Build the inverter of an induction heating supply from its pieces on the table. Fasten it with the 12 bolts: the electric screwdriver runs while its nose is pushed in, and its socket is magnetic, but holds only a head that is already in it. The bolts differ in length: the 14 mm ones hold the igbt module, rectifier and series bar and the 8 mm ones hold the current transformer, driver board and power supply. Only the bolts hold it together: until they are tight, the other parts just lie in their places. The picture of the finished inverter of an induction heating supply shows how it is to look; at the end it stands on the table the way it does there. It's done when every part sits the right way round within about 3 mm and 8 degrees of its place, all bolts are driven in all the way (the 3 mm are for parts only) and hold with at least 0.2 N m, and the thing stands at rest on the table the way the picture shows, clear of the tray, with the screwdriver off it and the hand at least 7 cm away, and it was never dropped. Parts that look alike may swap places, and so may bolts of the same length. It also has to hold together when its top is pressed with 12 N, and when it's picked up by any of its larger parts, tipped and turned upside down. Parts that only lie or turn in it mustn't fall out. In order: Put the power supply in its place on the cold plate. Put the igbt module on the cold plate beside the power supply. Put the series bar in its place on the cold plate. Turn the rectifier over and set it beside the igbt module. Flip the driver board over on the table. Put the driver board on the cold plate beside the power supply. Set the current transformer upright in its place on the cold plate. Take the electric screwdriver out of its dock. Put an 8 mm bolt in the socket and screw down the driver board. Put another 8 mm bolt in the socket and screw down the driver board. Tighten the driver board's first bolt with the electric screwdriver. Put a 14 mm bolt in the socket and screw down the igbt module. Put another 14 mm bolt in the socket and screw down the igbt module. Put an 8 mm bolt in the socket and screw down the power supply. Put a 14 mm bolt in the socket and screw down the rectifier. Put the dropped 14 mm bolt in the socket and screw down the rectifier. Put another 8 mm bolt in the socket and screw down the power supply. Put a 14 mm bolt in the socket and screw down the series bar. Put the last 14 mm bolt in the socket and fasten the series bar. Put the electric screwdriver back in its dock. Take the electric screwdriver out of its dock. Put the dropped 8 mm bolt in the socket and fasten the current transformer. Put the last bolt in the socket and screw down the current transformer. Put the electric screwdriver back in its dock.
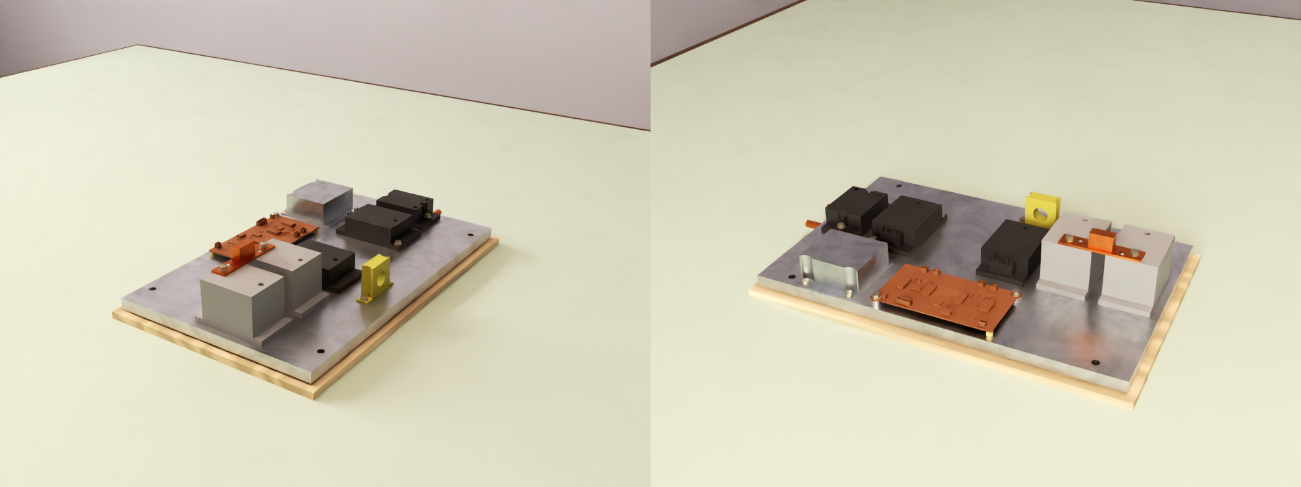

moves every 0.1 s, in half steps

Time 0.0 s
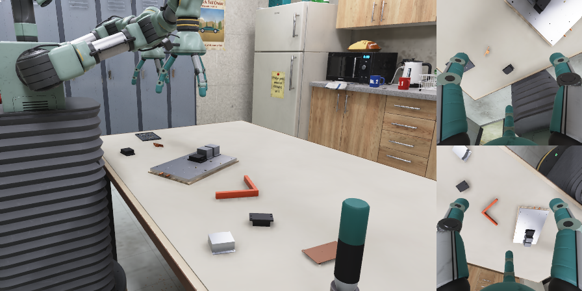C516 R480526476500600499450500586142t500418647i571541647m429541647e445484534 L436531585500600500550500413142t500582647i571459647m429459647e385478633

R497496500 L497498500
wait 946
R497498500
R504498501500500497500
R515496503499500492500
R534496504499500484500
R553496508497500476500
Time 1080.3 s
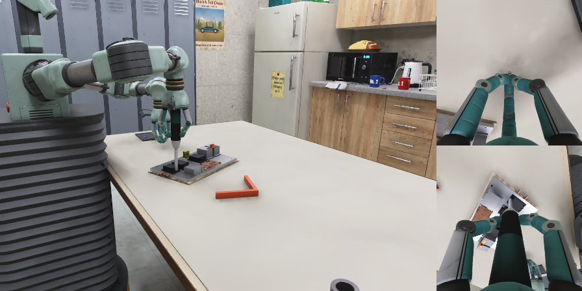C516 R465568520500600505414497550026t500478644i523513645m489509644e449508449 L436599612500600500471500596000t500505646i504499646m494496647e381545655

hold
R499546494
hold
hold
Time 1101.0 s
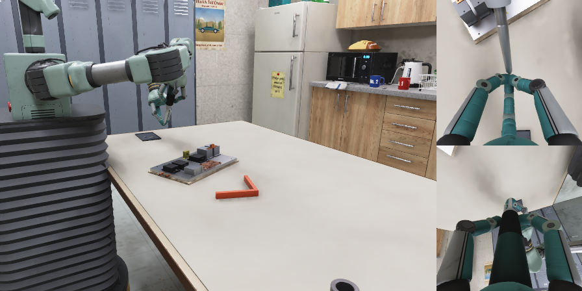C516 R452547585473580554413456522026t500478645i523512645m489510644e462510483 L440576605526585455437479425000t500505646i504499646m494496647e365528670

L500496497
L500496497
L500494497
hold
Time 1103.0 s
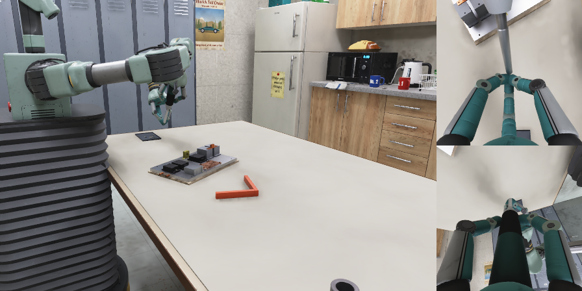C516 R452547585473580554413456522026t500478645i523513645m488510644e462510483 L440576605526585455437479425000t500505646i504499646m494496647e366527670

L499500494
L500498497
hold
L499496502
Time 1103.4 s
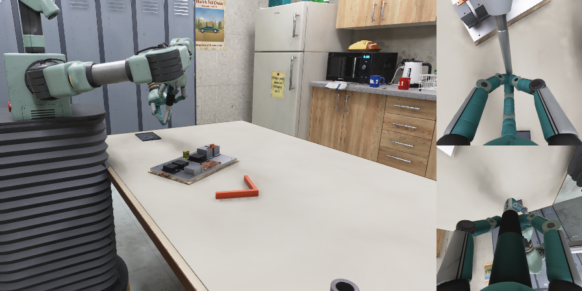C516 R452547585473580554413456522026t500478645i523513645m489510644e462510483 L441576604526585455437479425000t500505646i504499646m494496647e366527670

L498494499
L498494499
L498496499
L496500502
L495504504
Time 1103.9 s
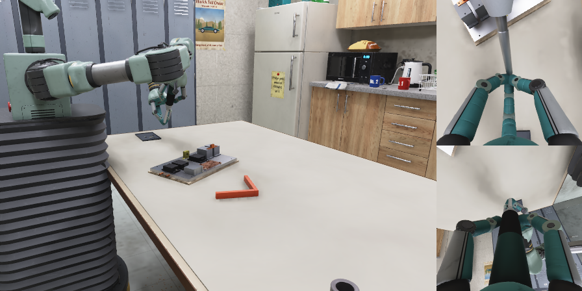C516 R452547585473580554413456522026t500478645i523513645m489510644e462510483 L441575604526585455437479425000t500505646i504499646m494496647e366527670

L494510508
L493514510
L486520520
L480528528
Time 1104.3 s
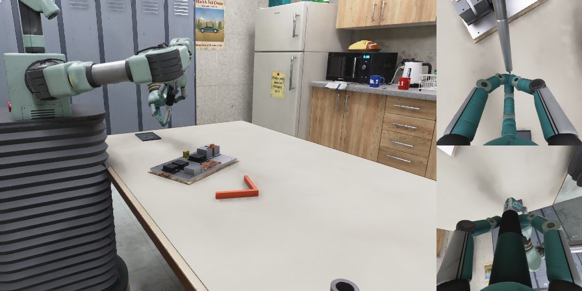C516 R452547585473580554413456522026t500478645i523513645m489510644e462510483 L440578606526585455437479425000t500505646i504499646m494496647e365529670

L476532534
L475530536
L479522527
L487510515
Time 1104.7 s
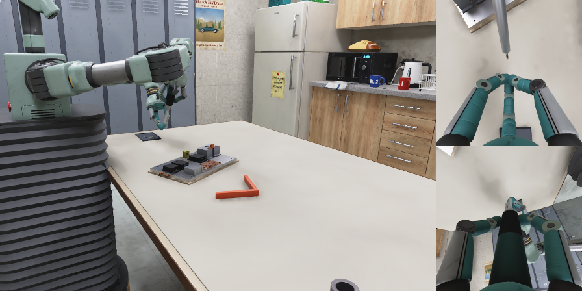C516 R452547585473580554413456522026t500478645i523513645m489510644e462510483 L436583612526585455437479425000t500505646i504499646m494496647e359531673

hold
hold
hold
hold
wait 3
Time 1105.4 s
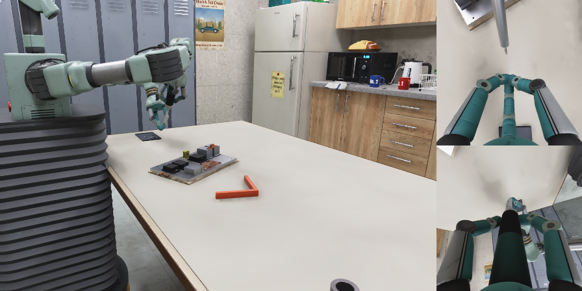C516 R452547585473580554413456522026t500478645i523513645m489510644e462510483 L436583612526585455437479425000t500505646i504499646m494496647e359532673

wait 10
Ri463477473
hold
hold
Ri463478473
hold
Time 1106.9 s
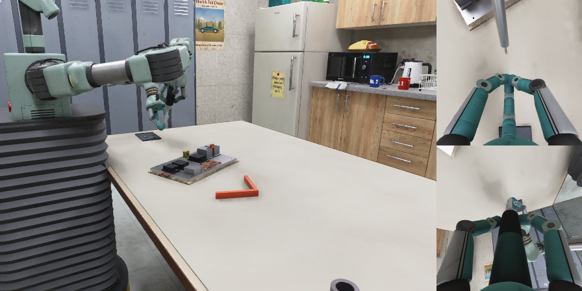C516 R452547585473580554413456522026t500478645i523512645m489510644e462510483 L436583612526585455437479425000t500505646i504499646m494496647e359532673

hold
hold
hold
hold
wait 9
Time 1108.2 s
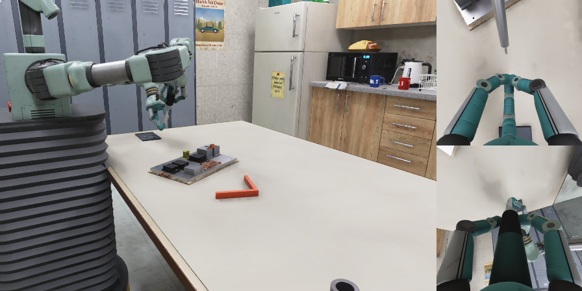C516 R452547585473580554413456522026t500478645i523512645m489510644e462510483 L436583612526585455437479425000t500505646i504499646m494496647e359532673

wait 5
Rm531481473
hold
hold
hold
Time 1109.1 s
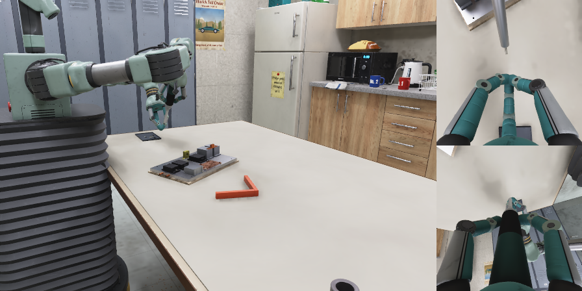C516 R452547585473580554413456522026t500478645i523512645m489510644e462510483 L436583612526585455437479425000t500505646i504499646m494496647e359532673

Rm530480473
hold
hold
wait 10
L497498500i474514478
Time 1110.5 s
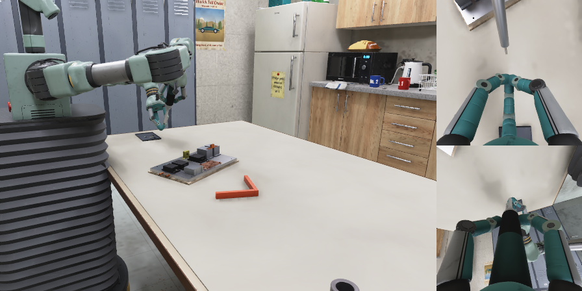C516 R452547585473580554413456522026t500478645i523512645m489510644e462510483 L436583612526585455437479425000t500505646i504499646m494496647e359532673

R499494492497500498500 L494498505t500485491i480511485m521512484
R498494482494500498500 L491498513t500497497i493503494m508505494
R497494466489500495500 L483498527504500501500t500506500i504496499m497499499
R497494449486500492500 L477498543508500503500t500504501i504497501m498499500
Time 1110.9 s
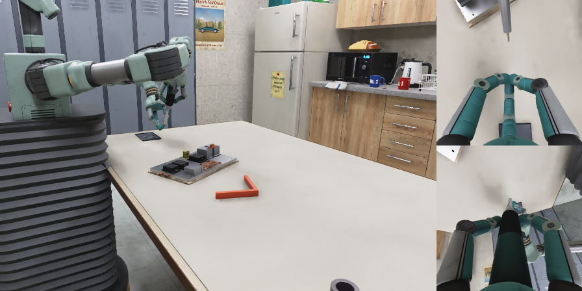C516 R452547582474582551412458523026t500478645i523512645m489510644e462509482 L435584615526586455437480425000t500508646i507497645m492496646e357532674

R495494428479500488500 L471500563515502506500t500511501i510493501m491495500
R496494409474500484500 L465504581520504509500t500514501i513492501m488493501
R496496394469500481500 L459508596527506514500
R497496386467500481500 L457512607530506516500m494496500
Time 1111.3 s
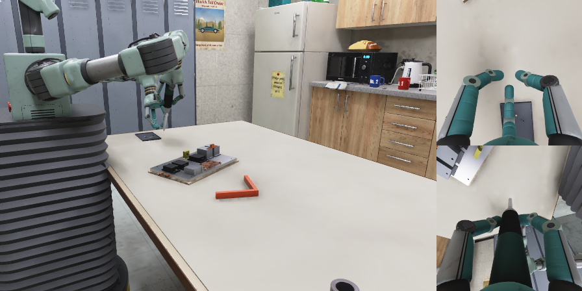C516 R452547567482590540409469528026t500478645i523512645m489510644e459504475 L429585628520591465437485424027t500522647i519490646m482489647e353528676

R496498380465500480500 L455512613536506518500
R496498380463500479500 L454512614538506519500
R496498380463500479500 L456514615538506519500
R497498383465500480500 L458518612536508518500
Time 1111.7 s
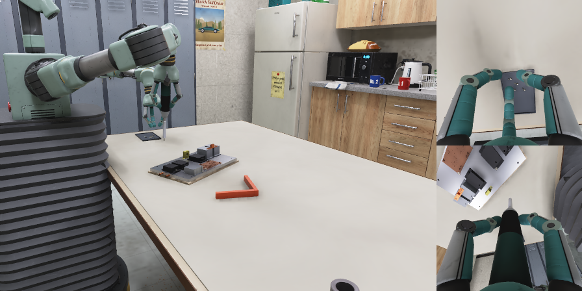C516 R452547550491597524407483532026t500478645i523512645m489510644e455498466 L423587644511597481436492424030t500523647i520489647m481488646e349521678

R497504393468500483500e474472457 L462522600532506517500
R498510406472500485500 L467524585528506515500
R497522424475500487500 L476524562521504512500
R497532444480500491500 L483524542516502509500
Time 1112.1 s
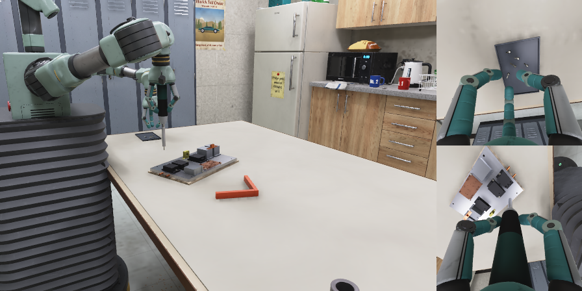C516 R452549534500600509406497534026t500478645i523513645m489510644e451495459 L417591659502600496433498426030t500523647i520489647m480488646e348518678

R496542463487500494500 L490522525
R498546479i463477473 L494516513
R497546490 L495510504
R498540496498500499500
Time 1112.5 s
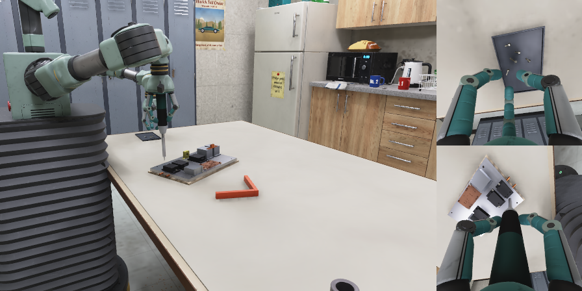C516 R452557529502600503406501534026t500478645i523512646m489510644e451498457 L416595663500600500433500426030t500523647i520489647m480488646e349519678

R497530500
R497520500 L498498499
R496510499
hold
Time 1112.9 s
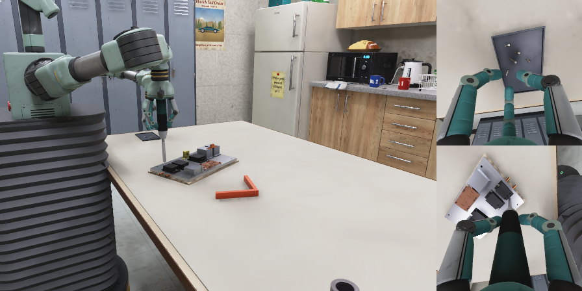C516 R452562529502600503406501534026t500478645i523512646m489510644e452500457 L416595663500600500433500426030t500523647i520489647m480488646e349519678

hold
hold
hold
hold
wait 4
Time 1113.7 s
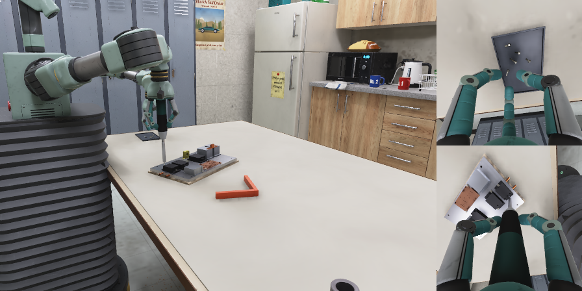C516 R452562529502600503406501534026t500478645i523512646m489510644e452500457 L416595663500600500433500426030t500523647i520489647m480488646e349519678

hold
hold
hold
hold
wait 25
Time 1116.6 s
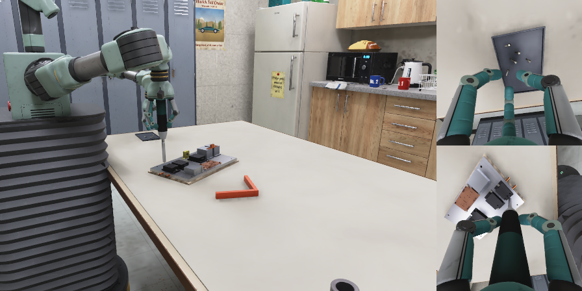C516 R452562529502600503406501534026t500478645i523512646m489510644e452500457 L416595663500600500433500426030t500523647i520489647m480488646e349519678

hold
hold
hold
hold
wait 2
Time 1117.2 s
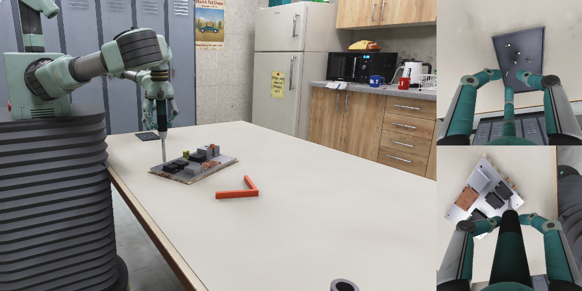C516 R452562529502600503406501534026t500478645i523512646m489510644e452500457 L416595663500600500433500426030t500523647i520489647m480488646e349519678

hold
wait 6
R498496499 Lt500495500i496502500m503502500
R501498498 L498500499t500489500i490505500m509506500
R502498497 L498504499500496500500t500494497i493504497m507504497
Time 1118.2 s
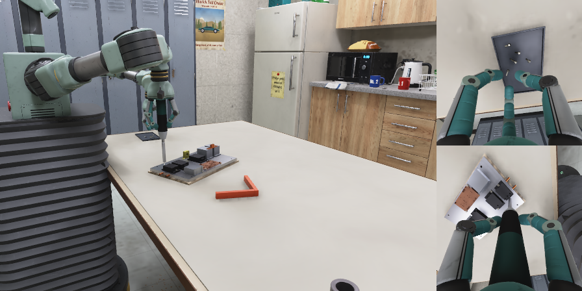C516 R452562529502600503406501534026t500478645i523512646m489510644e452500457 L416595663500600500433500426022t500518647i517490647m483490647e349519678

R505500496 L498510499500492500500t500487494i483510491m516510491
R505500496 L497514498500488500500t500481489i476514484m524514484
R502500497 L497516498500486500500t500482491i478512486m521512486
R500500497m530480474 L497516498500486500500i484509489m517509489
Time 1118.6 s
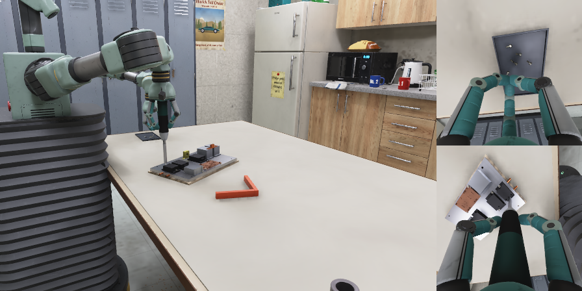C516 R453563529502600503406501534026t500478645i523512646m489510644e452501457 L416597663500600500437500422000t500508642i505498642m494498641e349520678

R498500499 L498518499500488500500i484509488
R497500500 L498518499500488500500i483509488
R497500500 L498518499t500487492
L498518499
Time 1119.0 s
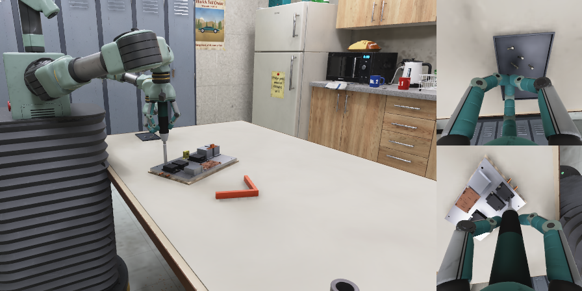C516 R453564529502600503406501534026t500478645i523512646m489510644e452501457 L416600662500600500442500418000t500508643i505498642m495498642e349523678

R497498498 L497516498m517509488
L496512499
Lt500486492
R497496500
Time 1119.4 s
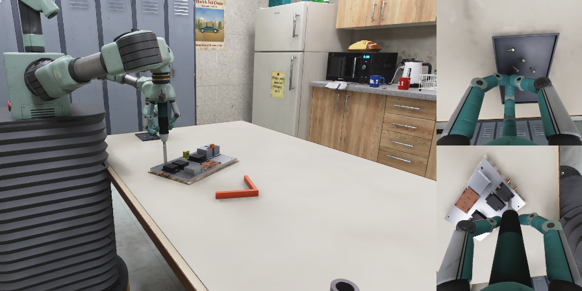C516 R453564529502600503406501534026t500478645i523512646m489510644e452502456 L416603662500600500443500418000t500508643i505498642m495498642e350524678

Lt500488494i486508490m515507490
Li485508490m515508490
Lt500486492i483509488m517509488
Lm518509487
Lt500485491i482510487
hold
Lm518510487
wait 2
Lt500488493i485508490m515508490
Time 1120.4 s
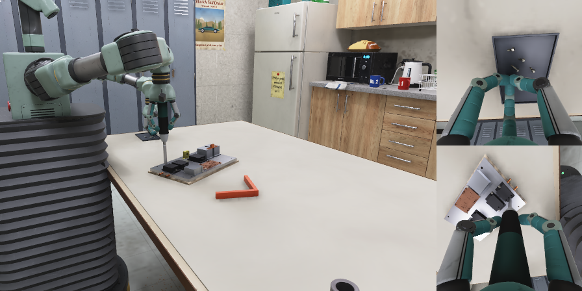C516 R453564529502600503406501534026t500478645i523512646m489510644e452502457 L416603662500600500443500418000t500507644i505498642m495498642e350524678

Lt500492496i490505494m510505494
Lt500493496i491505495m509505495
Lt500492496i490505494m511505494
Lt500491495i489506493m512506493
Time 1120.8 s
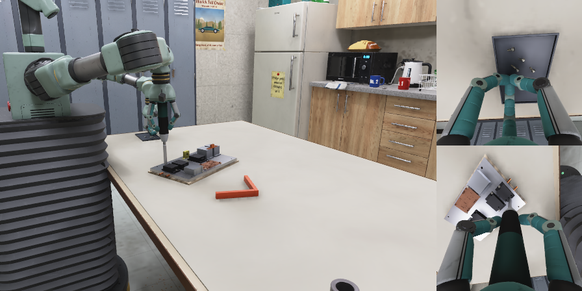C516 R453564529502600503406501534026t500478645i523512646m489510644e452502457 L416603662500600500443500418000t500508644i505497642m494497643e350524678

Lt500490494i488507492m513507492
Lt500489494i487507492m514507491
Lt500488493i486508491m515507490
Lt500487493i485508490m516508490
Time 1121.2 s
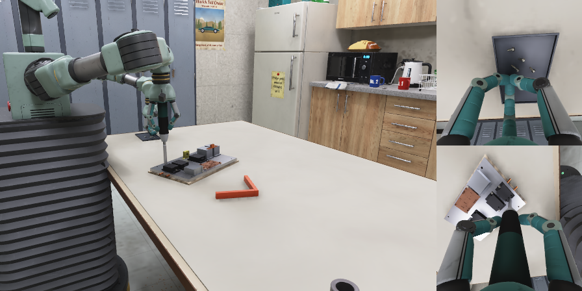C516 R453564529502600503406501534026t500478645i523512646m489510644e452502457 L416603662500600500443500418000t500508644i505498642m494498643e350524678

Lt500486492i484509489m517509488
Lt500486491i483509488
Lt500485490i482510487m519510486
Lt500484490i481510486
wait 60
L493502495
R496498499 L489502495
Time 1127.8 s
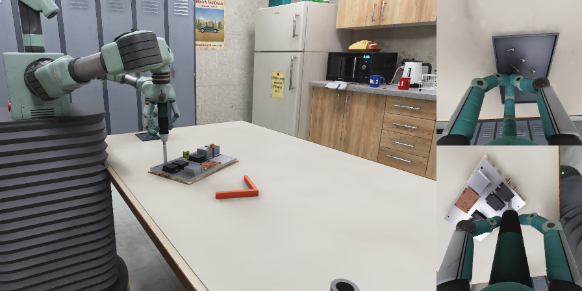C516 R453564529502600503406501534026t500478645i523512646m489510644e452502457 L416603662500600500443500418000t500507644i505498642m494498643e350524678

R496500499 L484502491
R496502499 L480502491
R498500499 L481498489
R498500499 L484496491t500505503i505497504m495496504
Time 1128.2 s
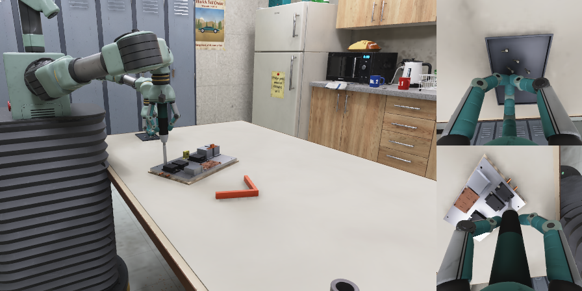C516 R453565529502600503406501534026t500478645i523512646m489510644e452502457 L414603661500600500443500418000t500507644i505497643m495498643e348524678

hold
R498500499 Lt500504502
hold
R498500499i463477472 L497496500
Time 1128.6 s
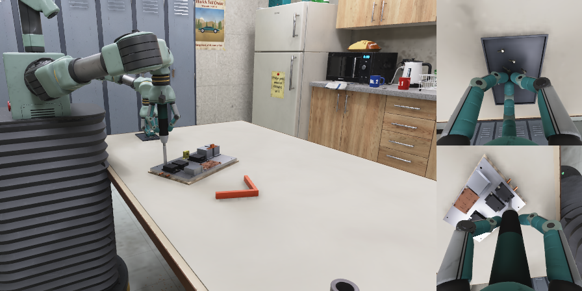C516 R453566529502600503406501534026t500478645i523512646m489510644e452502456 L413603660500600500443500418007t500512647i510495646m490494647e347524678

L497490500
L497482500t500506500i505497500m495497500
L498470499t500511500i510494500m490495500
L500464497m491495500
